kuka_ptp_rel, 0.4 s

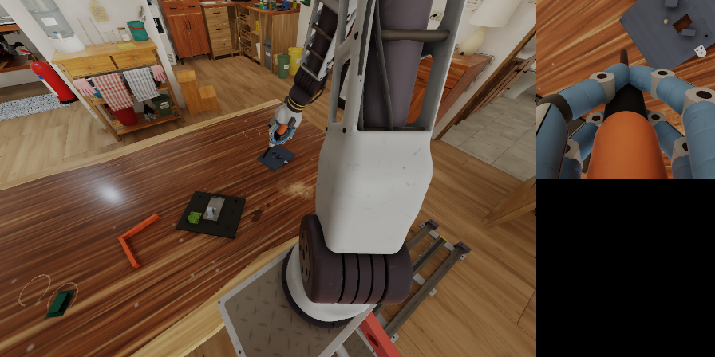R joints 35 26 120 41 36 49, 739 -203 934, 30 26 -92, -41 -84 -36, 0, tips 20 -3 145, 18 8 146, -18 6 145, -18 -6 146. Torso joints 407. Base. Head -34 50. Camera 277 147 1374, 53 -36 -77, -56 -83 0

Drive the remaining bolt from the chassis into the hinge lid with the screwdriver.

PTP_REL {A1 -10.53, A2 1.66, A3 -4.91, A4 -12.24, A5 9.29, A6 11.79}
